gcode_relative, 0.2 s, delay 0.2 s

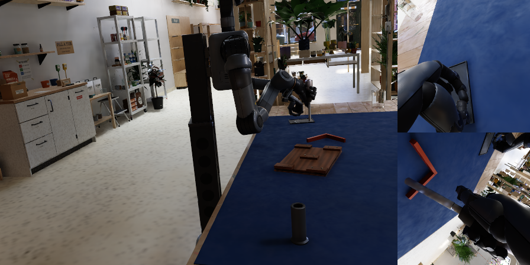R 459 39 243, 93 -24 -29, 13 93 -35, 0, tips 68 95 79, 23 31 74, 6 27 64, -12 25 62. L 411 490 51, -19 -8 -98, -93 -30 20, 0, tips 17 -41 107, 24 -52 109, 6 -44 68, -13 -42 60. Base. Camera 38 -1691 576, -10 96 -25, 99 7 -11

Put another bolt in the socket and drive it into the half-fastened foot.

T1 G91 G1 X8.0 Y12.8 Z30.1 A4.7 B-0.2 C4.1 S0.0
T2 G91 G1 X1.5 Y-21.3 Z7.1 A-2.1 B1.0 C-7.4 S0.0
